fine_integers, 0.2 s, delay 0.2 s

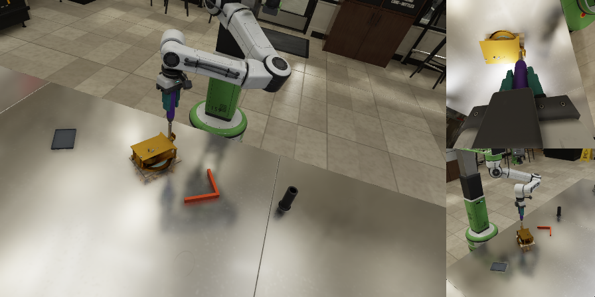R 656 -45 247, 0 1 -100, -92 38 0, 30. Base. Camera 1430 281 846, -73 -10 -68, -29 94 17
65565,-4549,24698,-17447,26059,106,2960,0,0,0

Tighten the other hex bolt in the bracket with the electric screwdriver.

66023,-3597,24543,-17452,26055,104,44,-5,-2,0
